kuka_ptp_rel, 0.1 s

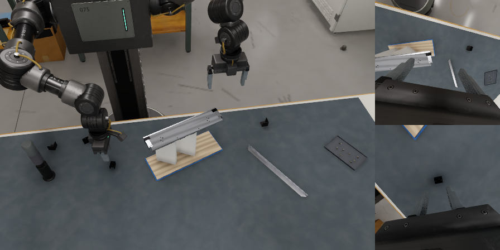R joints 96 3 -113 82 -69 9 89, 542 -45 94, 0 0 -100, 99 -16 0, 44. L joints -29 138 24 113 -59 32 144, 455 419 314, 0 0 -100, 0 100 0, 110. Torso joints 707. Base. Camera 1236 157 1099, -61 10 -78, 15 99 1

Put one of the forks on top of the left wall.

R: PTP_REL {A1 -0.88, A2 -0.50, A3 -0.47, A4 -1.34, A5 0.32, A6 -0.12, A7 -0.51}
